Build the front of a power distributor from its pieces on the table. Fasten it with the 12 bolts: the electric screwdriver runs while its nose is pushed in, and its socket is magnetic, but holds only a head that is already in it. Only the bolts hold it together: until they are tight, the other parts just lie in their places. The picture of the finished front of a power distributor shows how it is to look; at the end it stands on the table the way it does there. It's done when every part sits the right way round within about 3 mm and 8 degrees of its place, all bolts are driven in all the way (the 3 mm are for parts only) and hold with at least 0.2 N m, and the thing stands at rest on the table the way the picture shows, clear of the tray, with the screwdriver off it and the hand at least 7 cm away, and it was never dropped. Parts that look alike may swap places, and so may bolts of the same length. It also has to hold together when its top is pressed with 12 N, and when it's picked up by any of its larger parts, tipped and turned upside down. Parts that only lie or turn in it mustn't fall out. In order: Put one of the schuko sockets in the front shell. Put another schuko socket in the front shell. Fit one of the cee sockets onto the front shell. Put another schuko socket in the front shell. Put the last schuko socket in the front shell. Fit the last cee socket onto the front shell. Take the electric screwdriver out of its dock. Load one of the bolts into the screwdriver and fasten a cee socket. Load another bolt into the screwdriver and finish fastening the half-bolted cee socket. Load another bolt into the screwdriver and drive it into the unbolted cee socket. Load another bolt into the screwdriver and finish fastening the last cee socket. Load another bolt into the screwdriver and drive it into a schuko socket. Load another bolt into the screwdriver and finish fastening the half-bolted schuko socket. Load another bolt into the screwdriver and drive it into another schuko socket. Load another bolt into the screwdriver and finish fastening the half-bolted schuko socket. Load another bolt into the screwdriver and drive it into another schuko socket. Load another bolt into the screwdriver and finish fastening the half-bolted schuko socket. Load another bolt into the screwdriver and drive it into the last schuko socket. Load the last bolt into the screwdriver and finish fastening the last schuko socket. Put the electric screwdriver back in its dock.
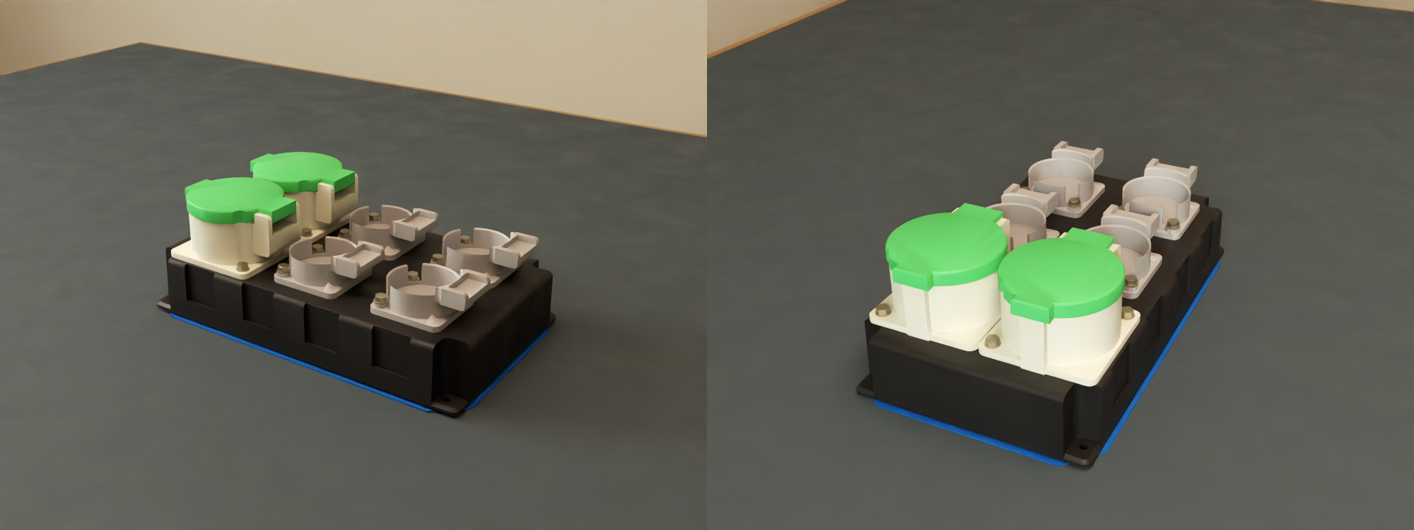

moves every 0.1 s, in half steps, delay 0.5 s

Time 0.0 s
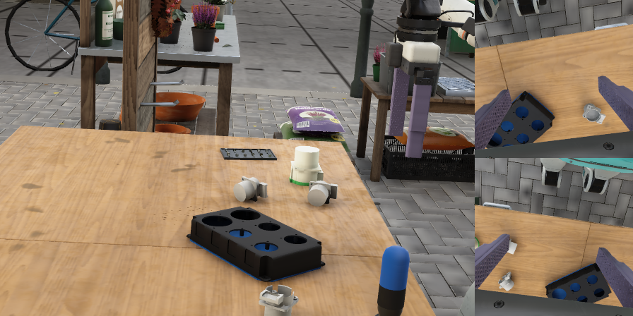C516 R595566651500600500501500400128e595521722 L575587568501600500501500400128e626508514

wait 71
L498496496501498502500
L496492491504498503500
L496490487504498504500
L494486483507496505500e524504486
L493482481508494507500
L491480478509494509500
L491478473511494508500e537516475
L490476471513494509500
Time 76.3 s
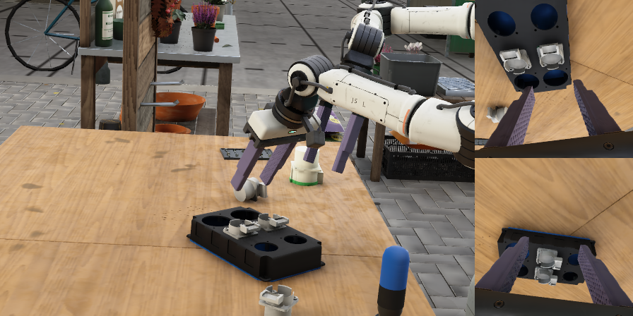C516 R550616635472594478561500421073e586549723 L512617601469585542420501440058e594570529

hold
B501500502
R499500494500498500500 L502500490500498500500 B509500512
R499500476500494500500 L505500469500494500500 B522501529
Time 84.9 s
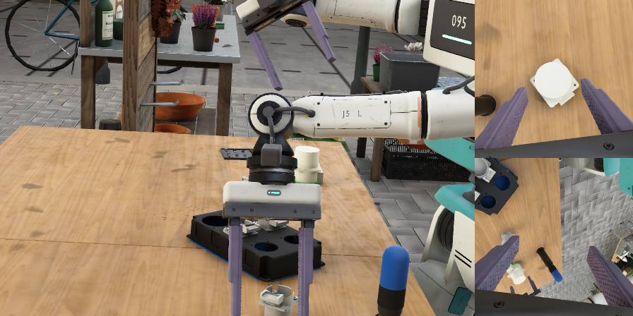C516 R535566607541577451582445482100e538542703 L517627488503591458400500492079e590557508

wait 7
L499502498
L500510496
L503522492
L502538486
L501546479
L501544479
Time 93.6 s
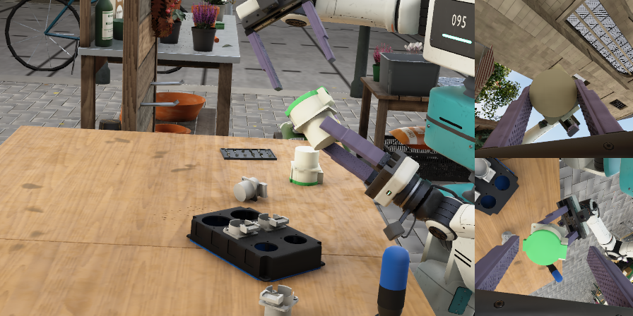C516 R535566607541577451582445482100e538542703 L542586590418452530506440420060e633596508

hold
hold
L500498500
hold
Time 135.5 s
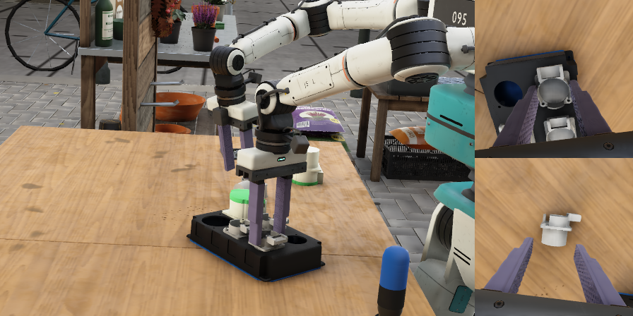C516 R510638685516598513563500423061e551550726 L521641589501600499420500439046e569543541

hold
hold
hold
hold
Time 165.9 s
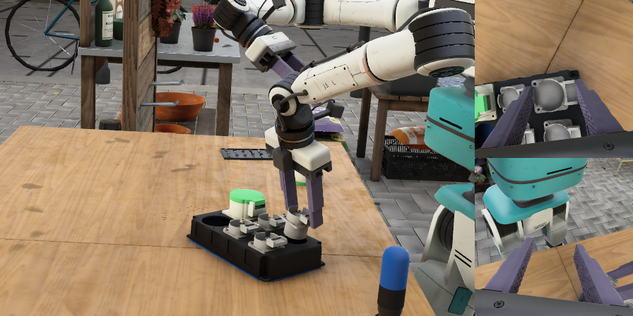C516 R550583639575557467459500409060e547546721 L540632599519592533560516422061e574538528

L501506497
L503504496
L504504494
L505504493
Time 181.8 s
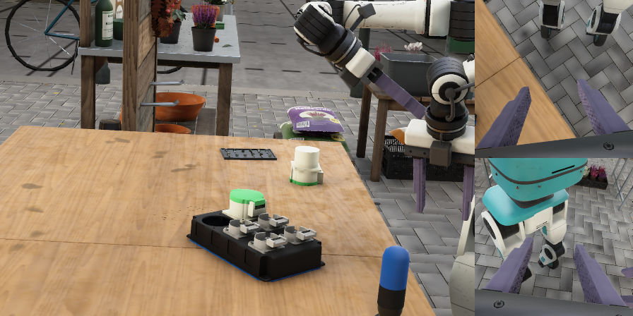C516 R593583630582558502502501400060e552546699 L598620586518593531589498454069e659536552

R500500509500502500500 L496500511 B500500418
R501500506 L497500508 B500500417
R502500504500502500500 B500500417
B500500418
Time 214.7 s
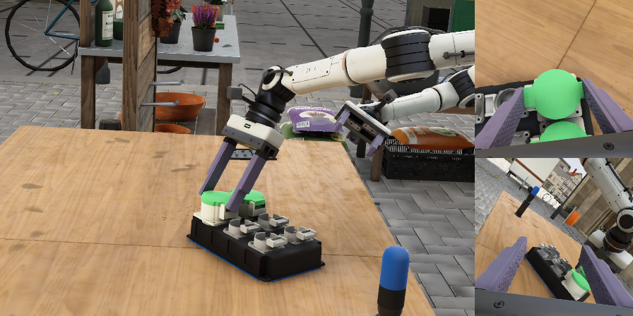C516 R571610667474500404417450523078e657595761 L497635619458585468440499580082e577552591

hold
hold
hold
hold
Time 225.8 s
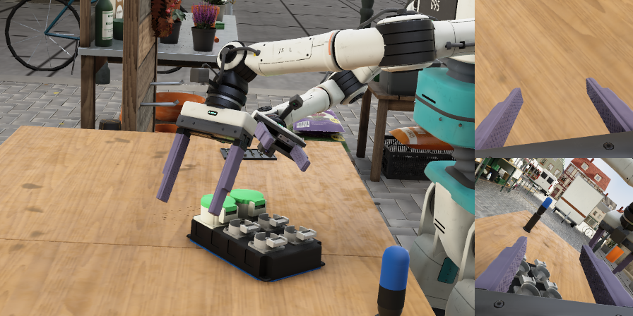C516 R532610628512501401414450489078e576594747 L485617562472585454414500552094e567542556

R496500538529502517500 L561468443517478503500
R496502542530502516460 L564468439519476502500
R494502543532502515460 L566472439519474502500
R495502545532500515460 L567476438518474500500
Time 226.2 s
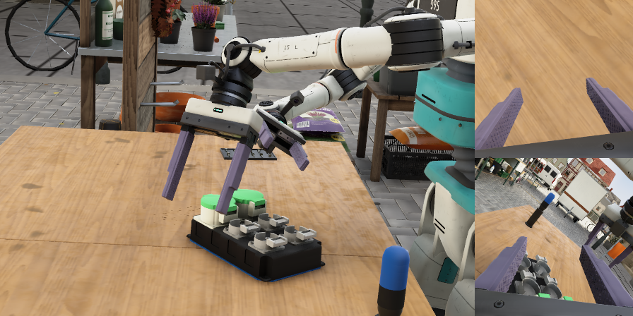C516 R532610631511507401416447487078e576592750 L489614559474586456412497547094e569541552

R495504545532498515500 L568476435518474500500
R495506545532498515460 L567478433518472500500
R495506545532498515466e488442521 L569480432517472498500e567488465
R495506545532496515500 L569482432517472498500
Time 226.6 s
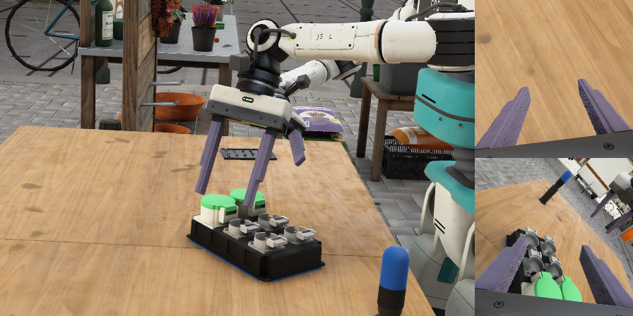C516 R531610639507529405422442476078e573581760 L502607547478591464406489531068e582538538

R495506545532496515500 L570484434517470498500
R495508545534496514500 L572488433516470496500
R495510545533496513500 L572492433516472496500
R494510547533494513500 L570496434516472496500
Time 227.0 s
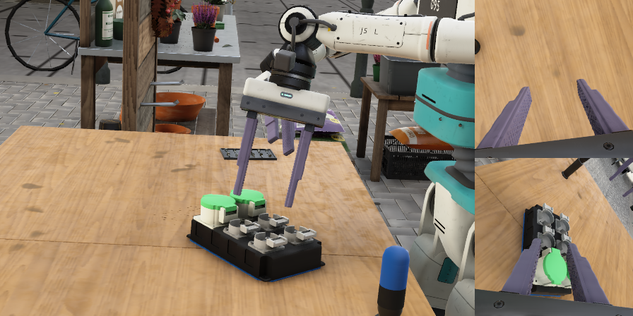C516 R530611649503552415430440462033e571568768 L517602532484595473402486510068e598537527

R494508547533494513500 L571496431515470495500
R495510549534494510500 L570498434514470493500
R495510549534494510500 L566504439513472494500
R495510549534492510500e484474490 L557506445511476495500
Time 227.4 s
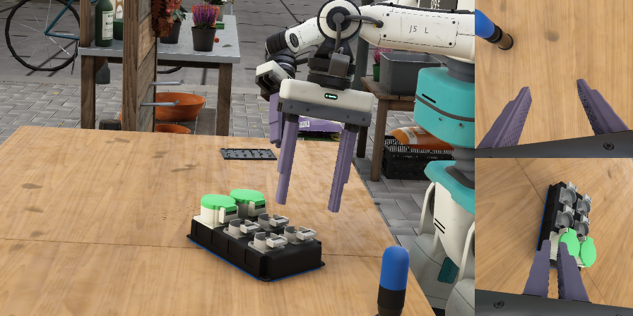C516 R529613659498571430437444445011e569558771 L532599518490598482402487486068e613536521

R497510548536492509500 L550508453509480496500
R494510547535492507500 L540508463506484495500
R494510547535492507500 L526506476504488496500
R495512549535492507500 L513504487
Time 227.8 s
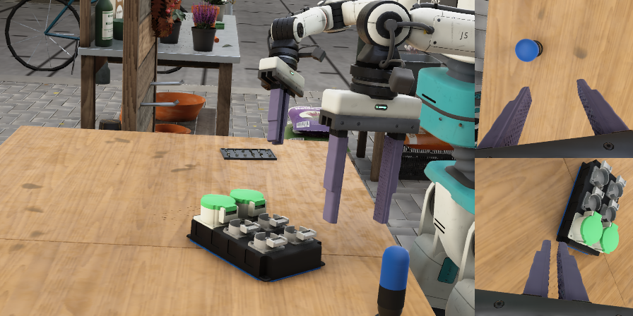C516 R528615670493586449445455430011e567553771 L548598503496600492407493464068e624537519

R497512548534492506500 L506502495500498500500
R497512548534492506500
R495512545531492505500
R496510538526494503500
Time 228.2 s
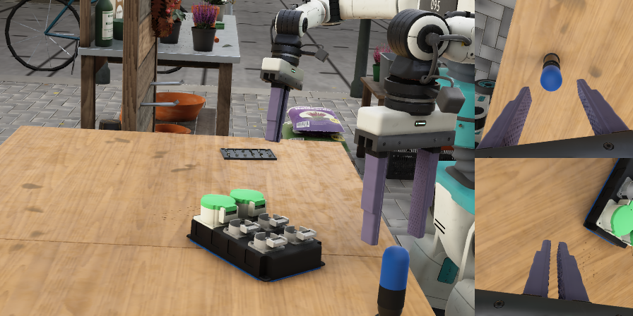C516 R527617680490596472452471417011e564548769 L558600493500600498413499451068e629537519

R499506525519496502500
R498504514510498502500
hold
hold
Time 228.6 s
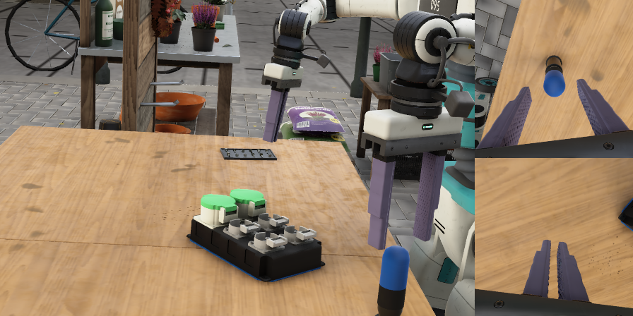C516 R526619691486599496458491410011e560546765 L559600492500600499414500449068e630537519

hold
hold
hold
hold
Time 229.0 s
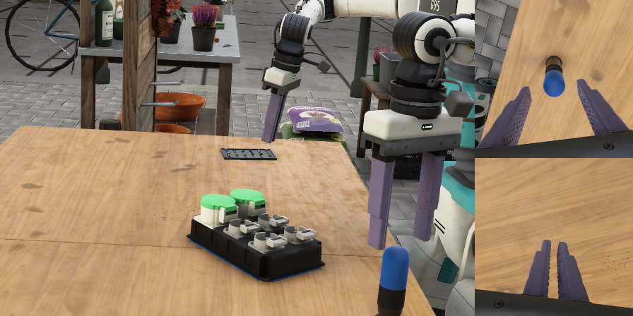C516 R525621696484599507460500408011e558545762 L559600492500600499414500449068e630537519

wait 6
L500502500
L500512500
L500524500
L500540500
L498552501
L500558500
L500558500500498500500
L500550500
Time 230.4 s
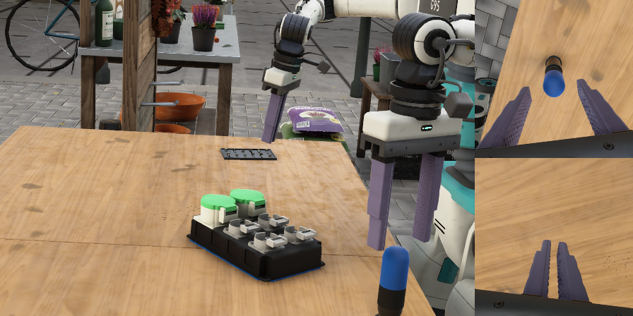C516 R525621696484599507460500408011e558546762 L559601493500600499414500449068e630538519

L500540500
L500528500
L500516500
hold
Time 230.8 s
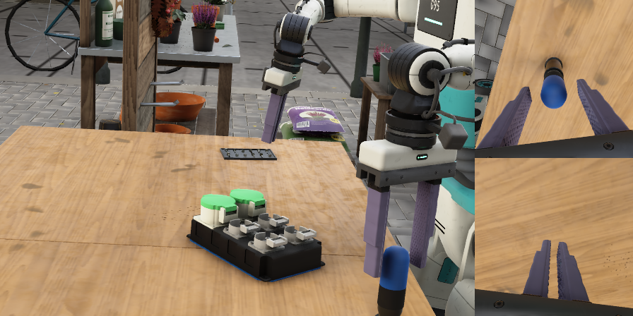C516 R525621696484599507460500408011e558546762 L559612493501600499414500449068e629539519

hold
L500500500500500500460
L500500500500500500460
L500500500500500500460
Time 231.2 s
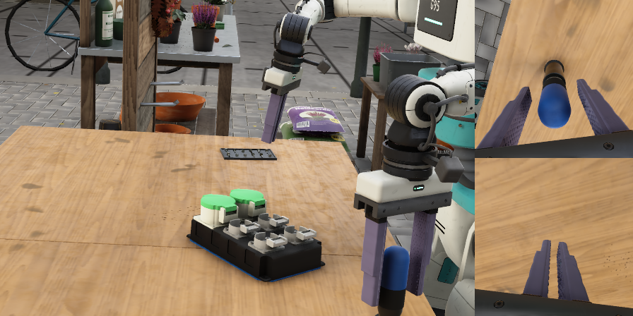C516 R525621696484599507460500408011e558546762 L559621493501600499414500449068e628540519

hold
L500500500500500500460
L500500500500500500464
hold
hold
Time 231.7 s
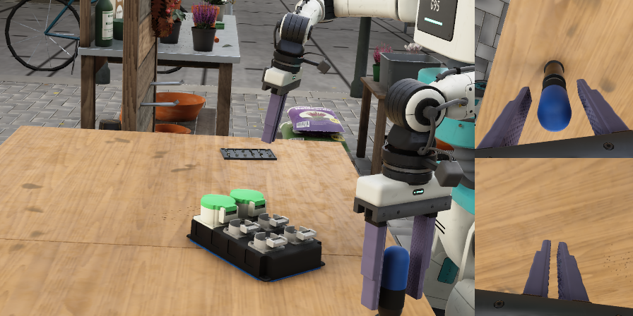C516 R525621696484599507460500408011e558546762 L559622493501600499414500449062e628540519

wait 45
L500492500
L501480502
L500458500
L500434500
L500420500
L501414502
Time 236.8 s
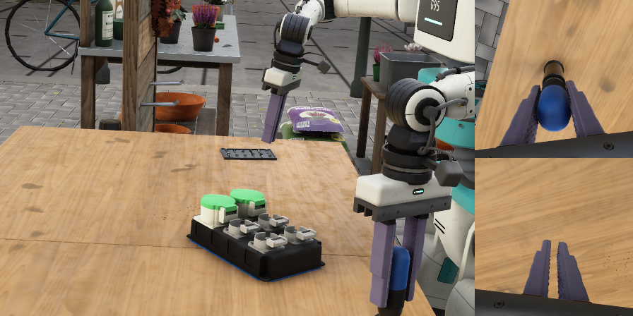C516 R525621696484599507460500408011e558546762 L559622492501600499414500449036e628540519

L501412502
L498410501
L498414501e487482502
L500422500
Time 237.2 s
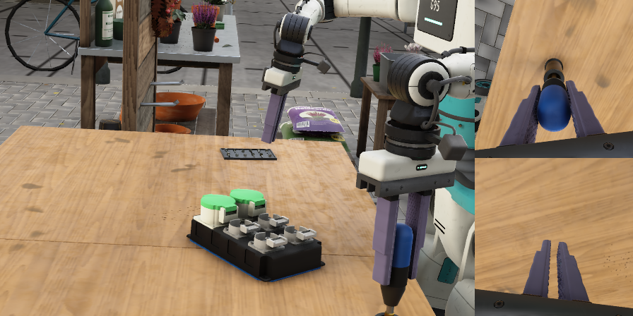C516 R525621696485599507460501408011e558546762 L559611492500600499414500449036e629539519

L501438502
L501458502
L500478500
R500498500
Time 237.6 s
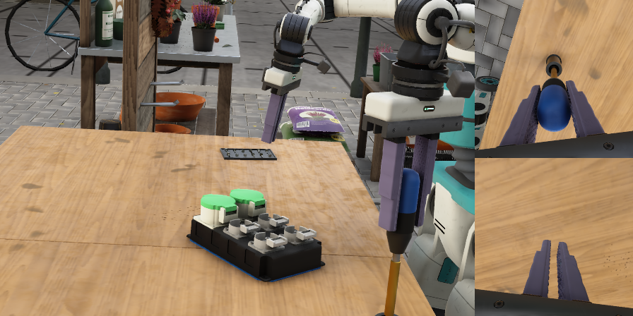C516 R525621696484599507460501408011e558546762 L559592493500600499414500449036e629537519

L500498500
hold
hold
hold
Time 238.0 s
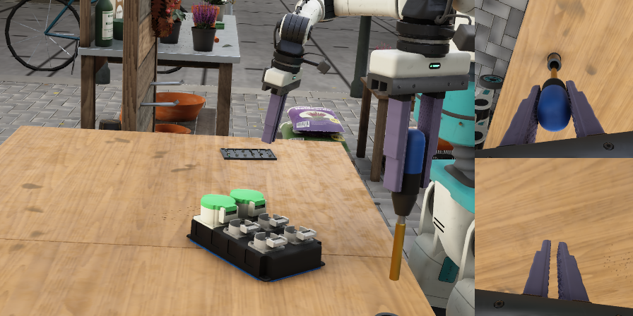C516 R525621696485599507460501408011e558545762 L559581493500600499414500449036e627534519

R500496500 L501492502 B500500501
R498492496 L508488498 B496500510
R495494480500496500500 L529490486500496500500 B490500526
R492496462500490500500 L560496473501490502500 B484499541
R495496453503488501500 L571498472501488502500 B483499545
R497498470 L547498486 B486500537
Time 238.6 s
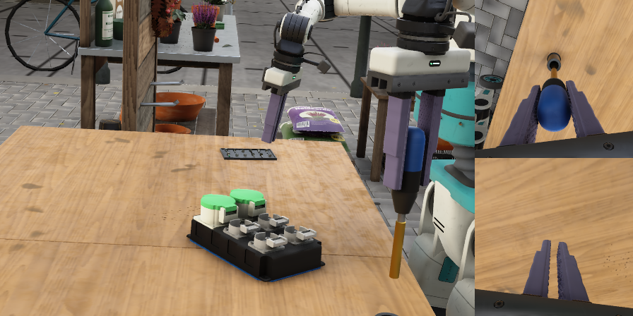C516 R525621696485599507460501408011e558545762 L559580493501600499414500449036e626534519

R497502504500500500500 L493498504502502499500 B492500520
R500504531497506499500 L447498515501508497500 B492500510
R501504533497508499500 L446496518499508498500 B482499516
R502500508498502501500 L494496505498500501500 B466499531
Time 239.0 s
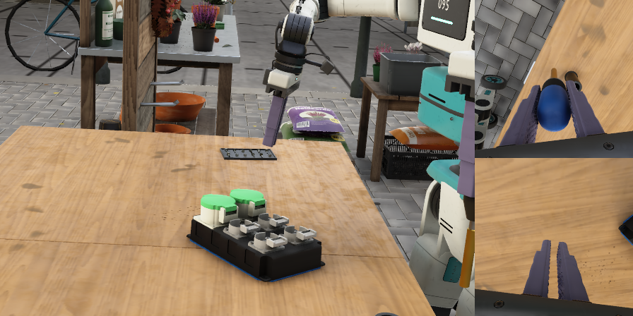C516 R526620680484599505473501404011e552545753 L587579484501600499422500437036e644535519

R505492475501494502500 L550496489499494503500 B453498545
R506492457501490502500 L570496483501490502500 B445498552
R502498463500492500500 L553498489501492502500 B444498553
R500502482 L525496497500496500500 B448498549
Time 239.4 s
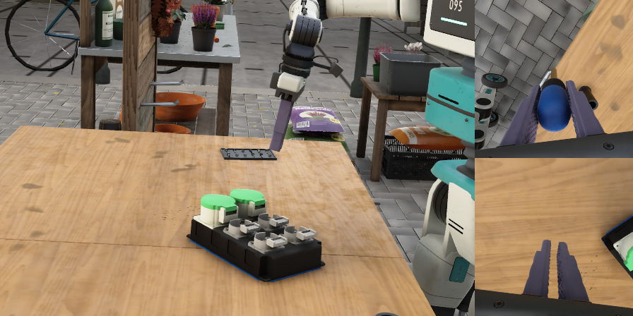C516 R529620676484599505478501402011e550545746 L599579482501600500425501434036e660535520

R498502501 L497496504499500498500 B456498541
R495502521498504501500 L469496504499504498500 B469498529
R489502537500508500500e504492536 L442498504499508498500 B485499515
R487504546499510498500 L423498502501512497500 B498500500
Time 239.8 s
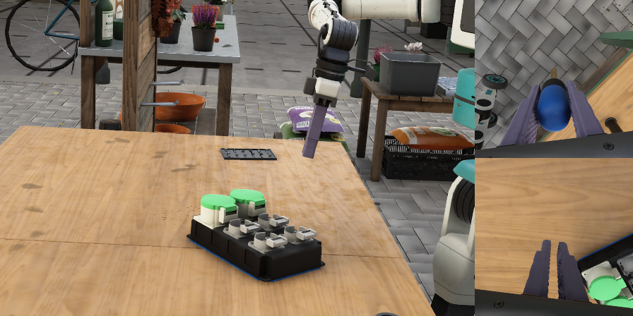C516 R548619660483599502496501400011e556546736 L652579483501600500438500421036e698535530

R489504550499512498500 L415500500501512497500 B502500486
R496502551502512499500 L419500502500512500500 B501500475
R500500549500512500500 L428496509498512501500 B500500465
R500500545500510500500 L436494510498510501500e456488493 B500500454
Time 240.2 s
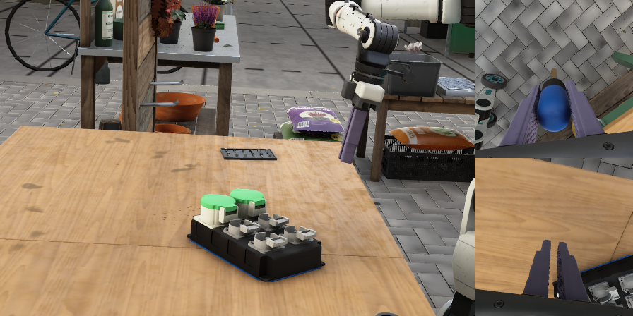C516 R565619657482598500506501400011e566546730 L687579490500600499446499416036e733535544

R500500540500510500500 L438498510500510500500 B499500445
R503500538500510500500 L442496513498510501500 B499500437
R506500535500508500500 L453496517498508501500 B500500431
R507500528500506500500 L461496517498506501500 B500500426
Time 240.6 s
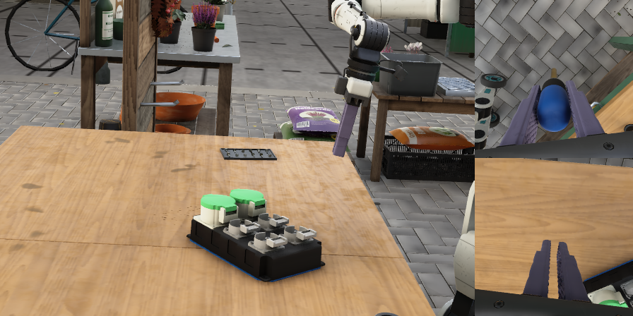C516 R563620673483598502492501400011e570545744 L660579492501600500435501424036e718535539

R506500521502506499500 L469498513500504500500 B500500424
R505500515 L478498511500504500500 B500500422
R504500509500502500500 L488498508 B500500423
L497498504 B500500425
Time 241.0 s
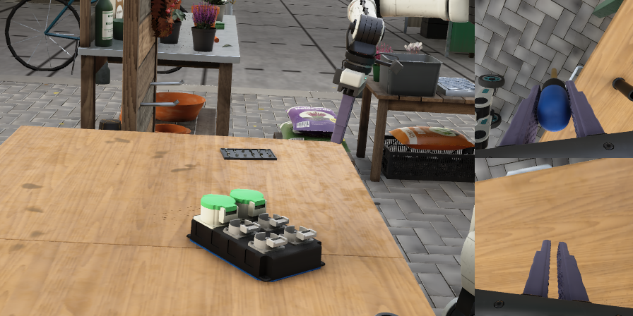C516 R567620703484598506468500405011e588545769 L616579503501600499418500443036e686533535

R498500496 L507496496 B500500430
R494498492500498500500 L514496488501498502500 B500500436
R490498485500494500500 L520498481501494502500 B500500443
R486500480500494500500e476494487 L525498474500494500500 B500500451
